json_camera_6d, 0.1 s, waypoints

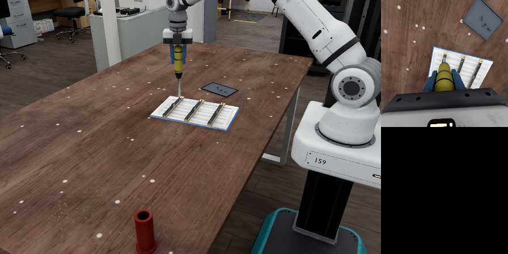R -48 -265 1274, 0 87 49, 100 2 -4, 34. Base. Camera 603, 0 -86 -51
{"arm": {"position": [-0.048, -0.265, 1.274], "rotation": [0.040, -0.490, 0.871, 0.999, 0.018, -0.035], "gripper": 0.034}, "base": [0.000, 0.000, 0.000]}

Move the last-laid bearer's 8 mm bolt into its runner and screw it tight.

{"arm": {"position": [-0.048, -0.263, 1.275], "rotation": [0.040, -0.490, 0.871, 0.999, 0.018, -0.035], "gripper": 0.000}, "base": [0.000, 0.000, 0.000]}
